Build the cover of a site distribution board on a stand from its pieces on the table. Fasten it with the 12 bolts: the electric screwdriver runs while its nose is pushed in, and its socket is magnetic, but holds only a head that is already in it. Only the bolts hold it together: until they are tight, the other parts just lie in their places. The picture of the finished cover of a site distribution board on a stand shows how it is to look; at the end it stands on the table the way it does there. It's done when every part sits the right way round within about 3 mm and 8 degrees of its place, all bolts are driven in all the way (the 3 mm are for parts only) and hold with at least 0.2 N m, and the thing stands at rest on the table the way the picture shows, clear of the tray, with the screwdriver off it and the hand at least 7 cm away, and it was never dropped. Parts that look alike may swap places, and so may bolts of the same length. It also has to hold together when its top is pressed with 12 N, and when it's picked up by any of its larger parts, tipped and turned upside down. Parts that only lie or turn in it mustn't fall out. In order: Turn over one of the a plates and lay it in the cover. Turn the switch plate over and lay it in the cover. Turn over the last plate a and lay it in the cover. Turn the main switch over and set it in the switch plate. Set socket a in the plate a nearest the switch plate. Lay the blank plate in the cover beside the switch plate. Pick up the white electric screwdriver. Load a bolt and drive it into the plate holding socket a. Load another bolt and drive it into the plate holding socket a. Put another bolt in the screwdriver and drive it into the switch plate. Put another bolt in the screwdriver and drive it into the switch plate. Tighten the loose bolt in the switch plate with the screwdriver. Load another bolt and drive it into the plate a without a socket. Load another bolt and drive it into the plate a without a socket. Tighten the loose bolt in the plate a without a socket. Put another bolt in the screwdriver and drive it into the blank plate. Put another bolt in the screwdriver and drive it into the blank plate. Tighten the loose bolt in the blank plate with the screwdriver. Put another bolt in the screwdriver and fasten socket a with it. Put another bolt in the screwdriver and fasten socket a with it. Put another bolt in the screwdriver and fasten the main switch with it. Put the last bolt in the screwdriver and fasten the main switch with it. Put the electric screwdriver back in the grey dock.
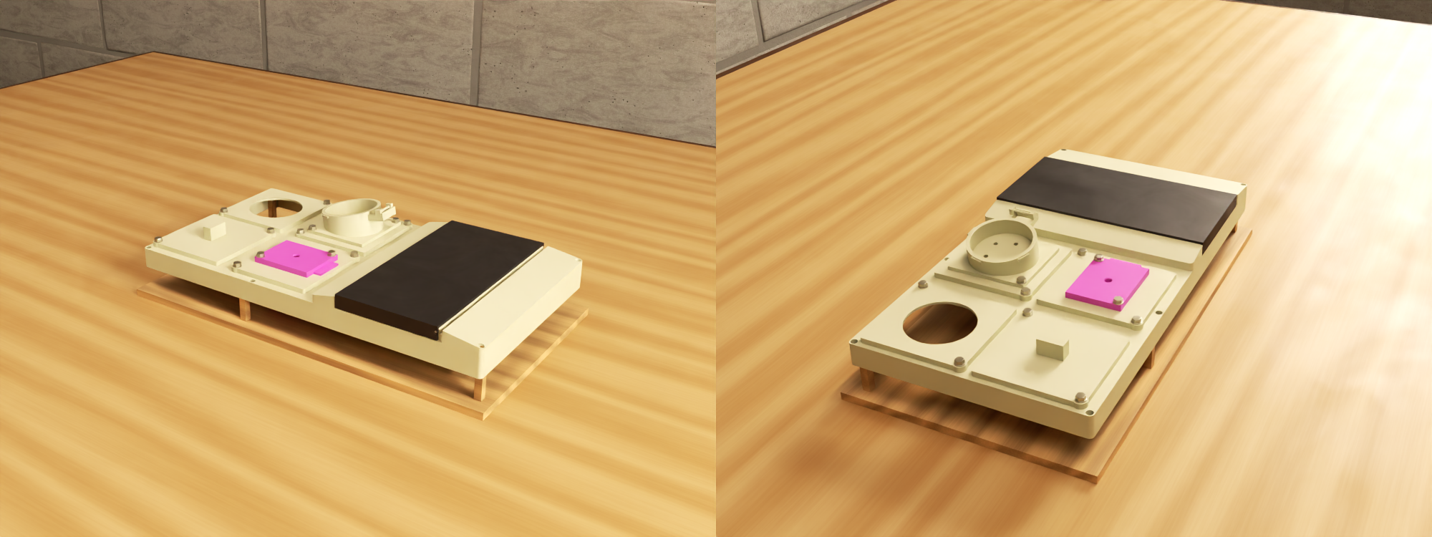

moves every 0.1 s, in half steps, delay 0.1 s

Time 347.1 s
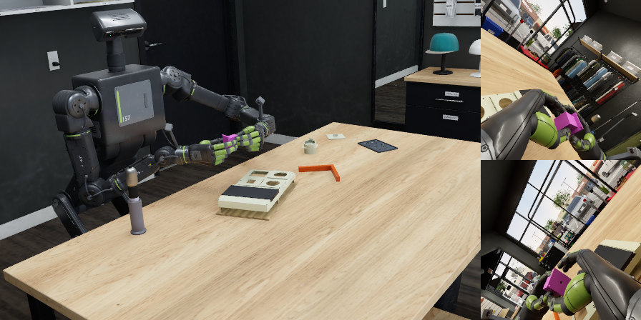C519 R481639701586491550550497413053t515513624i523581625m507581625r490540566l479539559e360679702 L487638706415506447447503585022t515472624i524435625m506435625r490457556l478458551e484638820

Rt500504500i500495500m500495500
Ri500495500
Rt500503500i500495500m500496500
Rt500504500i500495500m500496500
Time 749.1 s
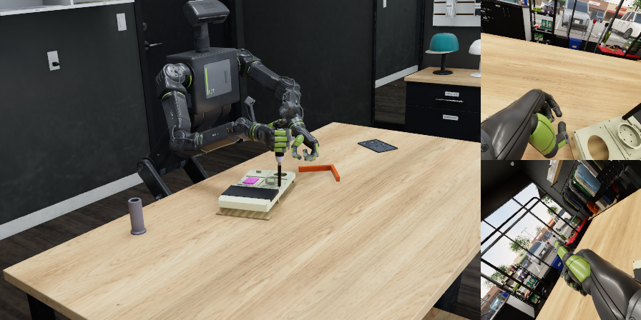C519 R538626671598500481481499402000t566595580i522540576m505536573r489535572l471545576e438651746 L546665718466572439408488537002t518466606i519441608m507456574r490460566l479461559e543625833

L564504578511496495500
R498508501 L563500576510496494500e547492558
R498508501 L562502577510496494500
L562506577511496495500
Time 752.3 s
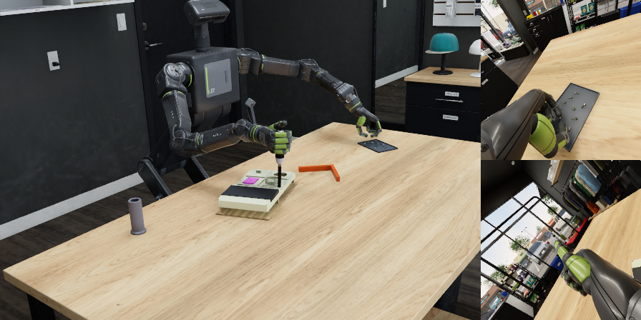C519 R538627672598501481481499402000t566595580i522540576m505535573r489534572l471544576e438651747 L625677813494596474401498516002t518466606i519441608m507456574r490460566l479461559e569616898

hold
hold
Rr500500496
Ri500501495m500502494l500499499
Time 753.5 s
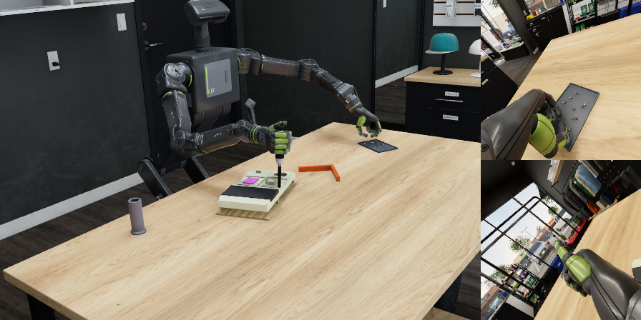C519 R538628672598501481481499402000t566595580i522539576m505535573r489534571l471543575e438651747 L625677813494596474401498516002t518466606i519441608m507456574r490460566l479461559e569616898

hold
hold
hold
hold
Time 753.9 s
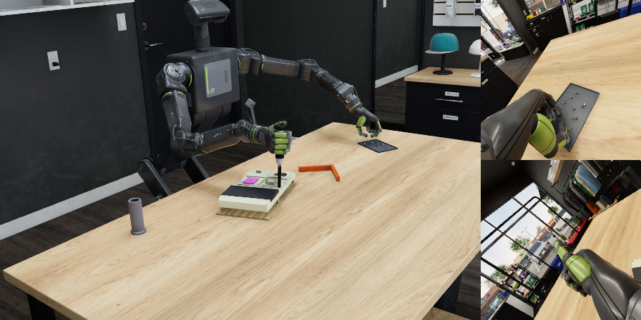C519 R538628672598501481481499402000t566595580i522539576m505535573r489534571l471543575e438651747 L625677813494596474401498516002t518466606i519441608m507456574r490460566l479461559e569616898

hold
hold
hold
hold
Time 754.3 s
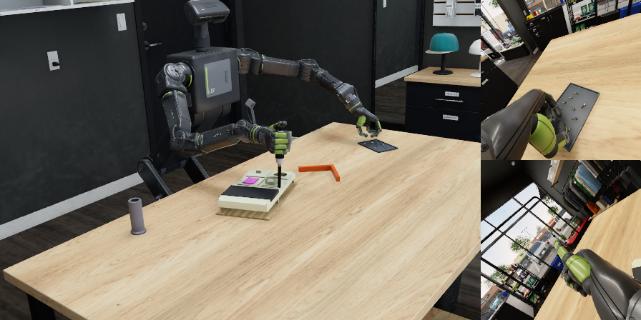C519 R538628672598501481481499402000t566595580i522539576m505535573r489534571l471543575e438651747 L625677813494596474401498516002t518466606i519441608m507456574r490460566l479461559e569616898

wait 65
R497508499 L499500498
R497504499 L499504494500502500500
R497502499 L499510487502506499500
R497500502 L498516478502510499500
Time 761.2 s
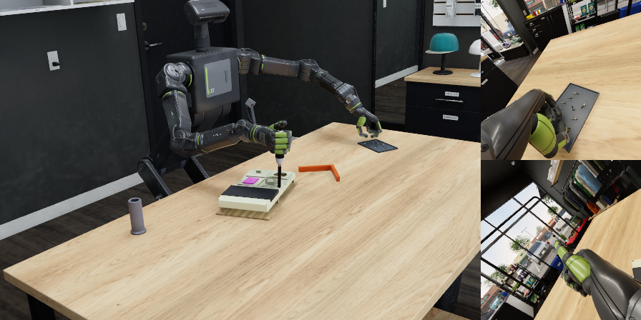C519 R538627671598501481481499402000t566595580i522539576m505535573r489534571l471543575e438651747 L625678812494596474401498517002t518466606i519441608m507456574r490460566l479461559e569617896

R496500498503500498500 L497520476500510500500
R493500488510500496500 L497520483499506498500
R491502477517500497500e496480482 L499516491499504498500
R488502465523502495500 L498512497
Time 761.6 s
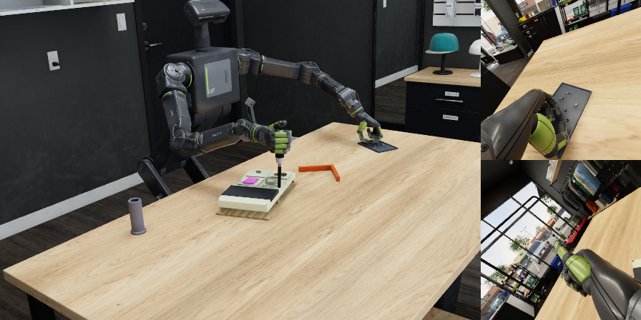C519 R538627670598500481481503402000t566595580i522539576m505535572r489534571l471543575e437649745 L624682807493597475403499523002t518466606i519441608m507456574r490460566l479461559e569619892

R487506459529502494500 L497508499
R489510455531500493500e497460472 L497506499
R488510458529500494500
R488510461527500495500 L498502501i499500500
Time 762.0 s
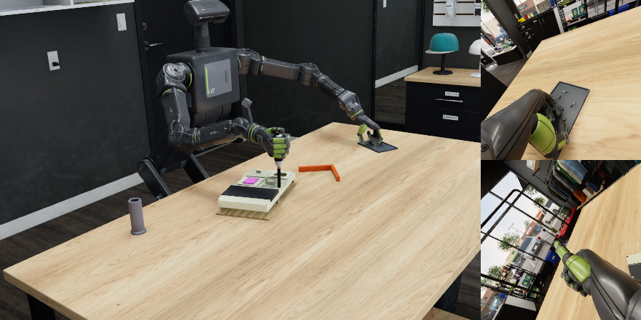C519 R536628662598500481481521404000t566595580i522539576m505535572r489534571l471543575e437643741 L625684807493596475403499524002t518466606i519441608m507456574r490460566l479461559e569620892

R491510470523500495500 Lt500496500i500505500
R490506480515500498500
R494500490509500499500
R496494498 Lt500498500i501504500
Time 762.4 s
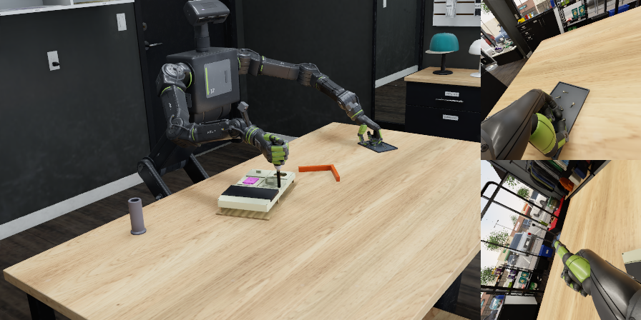C519 R534630654598499481482538409000t566595580i522539576m505535572r489534571l472543575e437637737 L625684807493596475403499524000t518462606i519445607m507456574r490460566l479461559e569620892

R497486499 Li500504500
R498476497 Lt500503500i500500501
R500472496 Lt500499499i500502499m500500499r500500499l500500499
R499474498 Lm500500497r500500497l501499498
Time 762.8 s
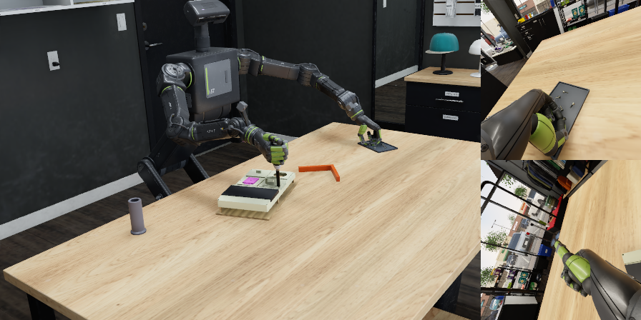C519 R534628653598499481482539410000t566595580i522539576m505534572r489533571l471543575e438635736 L625684807493597475403499524000t518462606i519448607m507456574r490460566l479461559e569620892

R498476501 Ll501500497
R499470503 Lm500500497r500500497l501500497
R499472503 Lm500500497r500500497l500500498
R499476503 Lm500500497r500499498
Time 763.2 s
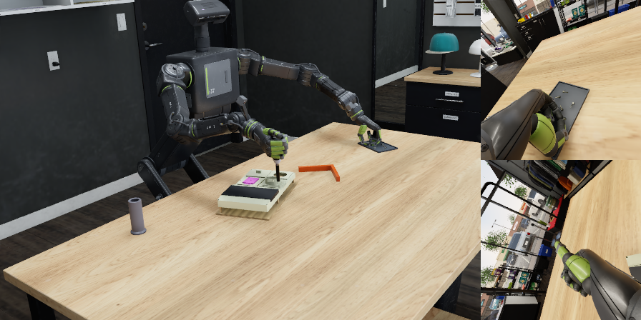C519 R534623652598499481483539409000t566595580i522539576m505534572r489533571l471543575e438633735 L625684807493597475403499524000t518462605i519448607m507456570r490460562l479461556e569620892

R499484503 Lr500499498l500499499
R499490503 L499496503
L499490503r500499499
L501486502
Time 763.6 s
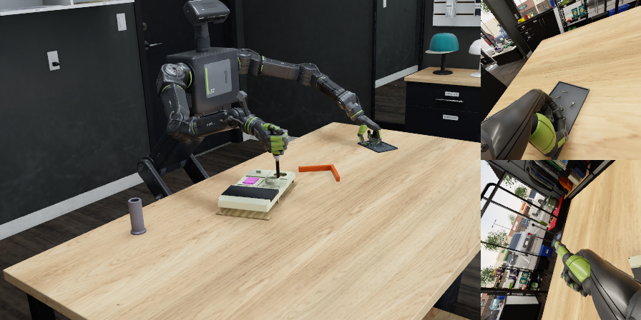C519 R534621652598499481482539409000t566595580i522539576m505534572r489533571l471543575e438632735 L625684807493597475403499524000t518462605i519448607m507456568r490459560l479460555e569620892

L498482501
L497478502
L499478503
L501482502
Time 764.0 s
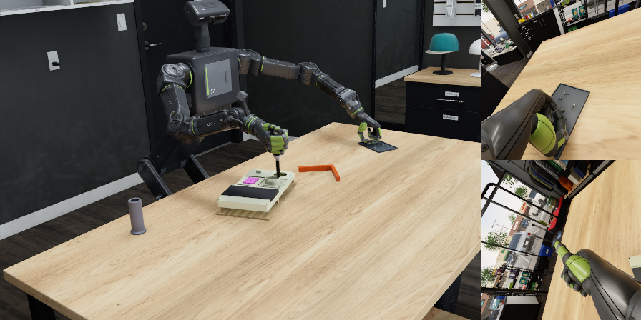C519 R534621652598499481482539409000t566595580i522539576m505534572r489533571l471543575e438633735 L624681807493597475403499524000t518462605i519448607m507456568r490459560l479460554e569618893

L500486500
hold
hold
hold
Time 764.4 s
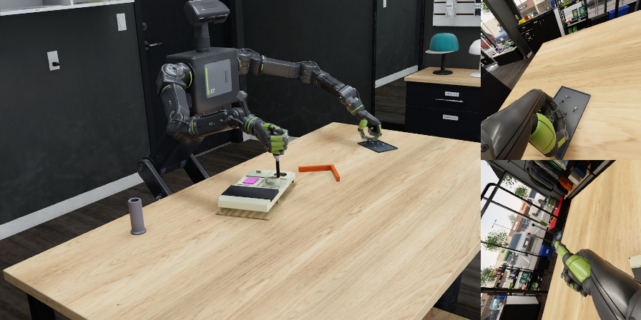C519 R534621652598499481482539409000t566595580i522539576m505534572r489533571l471543575e438633735 L625679807493597475403499524000t518462605i519448607m507456568r490459560l479460554e569618893

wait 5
R499494506 L496498500
R503492512503498498500 L489496493498500501500
R510490524507496496500e498498501 L476494484494500501500e501496494
R519486542512494493500 L462492472489498502500
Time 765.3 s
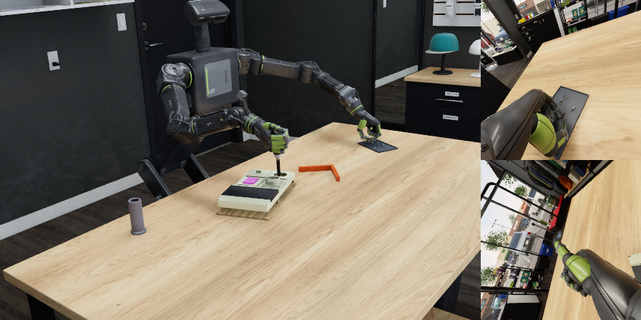C519 R535620655598498482485541410000t566595580i522539576m505534572r489533571l471543575e438633735 L622678805492596473403499524000t518462605i519448607m507456568r490459560l479460554e569618893

R524478558516490488500 L448490461487498501500
R531472573519488486500 L435490448484498501500
R533466581522486482500 L431488441482498502500
R535472584522486482500e512516512 L432486443482498502500
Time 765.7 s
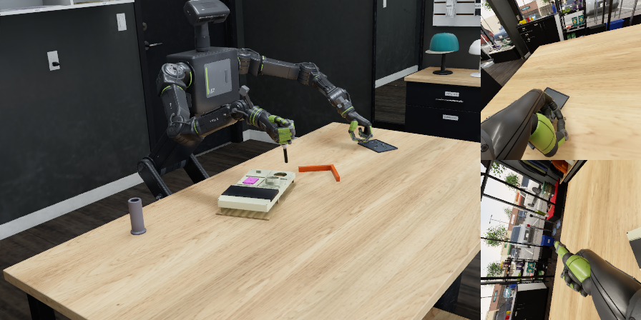C519 R542615670599489489497554416000t566595580i522539576m505534572r489533571l471543575e438637737 L610676794492592462402501522000t518462605i519448607m507456568r490459560l479460554e569620891

R535476580521488485500 L431488441480500503500
R530480568518488487500 L431490441480500503500e495518473
R526482554514490489500 L430492440480498503500
R516486537509494492500 L431488441482498502500
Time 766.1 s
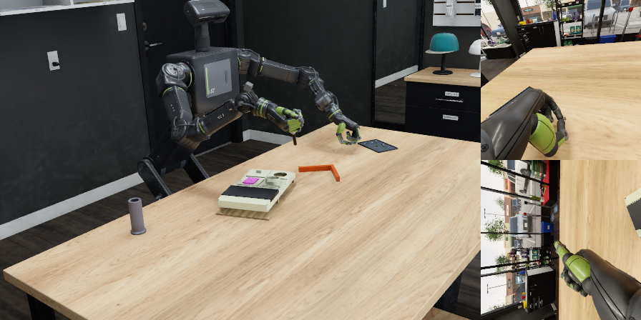C519 R549610685598479495510565425000t566595580i522539576m505534572r489533571l471543575e442640740 L595674780491586449402502521000t518462605i519448607m507456568r490459560l479460554e567625886

R507490524505496497500 L430486440482498502500
R503494512502498499500 L432486443482498502500e485524460
L432490446483498503500
Rm500502494 L429492442480500503500
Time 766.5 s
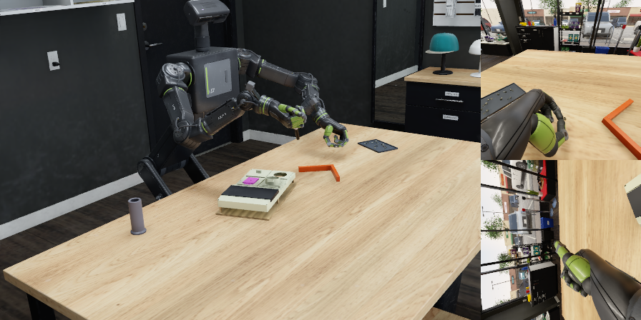C519 R550609688597477496513566426000t566595580i522539576m505534572r489533571l471543575e442641741 L582672768491579440402503519000t518462605i519448607m507456568r490459560l479460554e565629880

L430494440480500503500e475532452
L430492435480498503500
L431490437482498502500
L428488441482498502500e466526445
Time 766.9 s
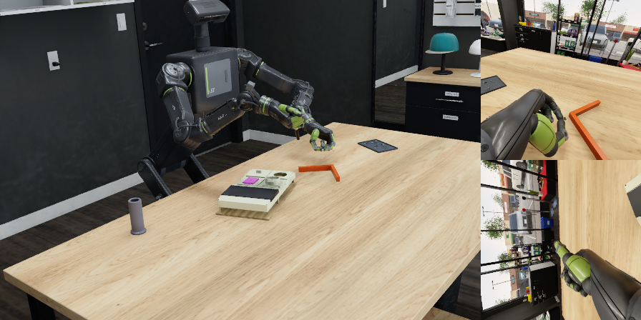C519 R550609687597477496513566426000t566595580i522539576m505534572r489533571l471543575e442641741 L565670752490569428402504518000t518462605i519448607m507456568r490459560l479460554e558638867

R499496503 L432484446482498502500
L437488454482498502500
L447492464487498501500
L465494477491500501500e479508473
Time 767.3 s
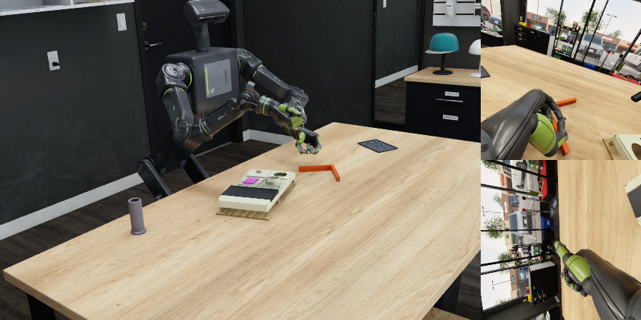C519 R550609687597477496513566426000t566595580i522539576m505534572r489533571l471543575e443641741 L551668741490560420401505516000t518462605i519448607m507456568r490459560l479460554e550643857

L480494486493500500500
hold
L498496501
hold
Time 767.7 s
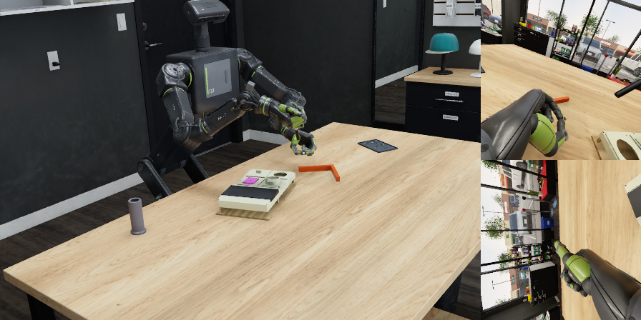C519 R550609687597477496513566426000t566595580i522539576m505534572r489533571l471543575e443641741 L549667738490557419401505515000t518462605i519448607m507456568r490459560l479460554e549644855

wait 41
R500500507501500502500 L499498503499498498500
R502504511502502503500 L499498503499498494500
R505516520502506508500 L498498504497496488500
R511528529502510511500 L499498503495492480500
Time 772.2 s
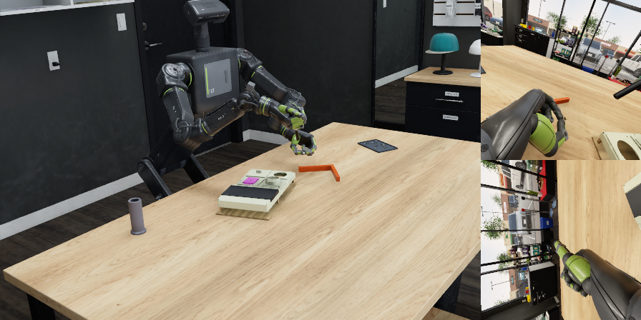C519 R550611688597478495511567426000t566595580i522539576m505534572r489533571l471543575e443642742 L549667738493557418401509514000t518462605i519448607m507456568r490459560l479460554e548644855

R513540537504514514500e518522522 L499498503493490476500
R516548542505518516500 L498498504493490476500
R515546540504516514500 L498498504493490481500
R515542536503512512500e532528541 L499498503496494486500
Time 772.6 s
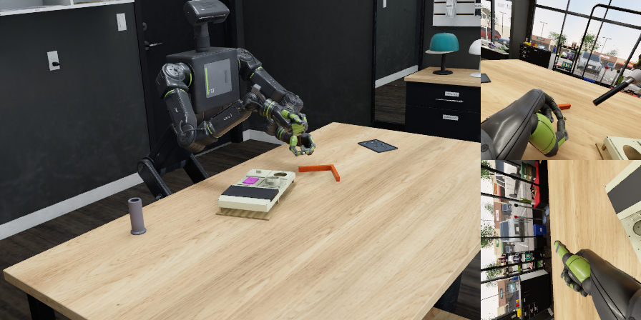C519 R553621696598488483496569428000t566595580i522539576m505534572r489533571l471543575e448648748 L549667738508553416404526507000t518462605i519448607m507456568r490459560l479460554e544647853

R512534530502510511500e534530545 L498498501
R510522527501506506500e531526542 L499498503499498498500
R506512522
R503504512
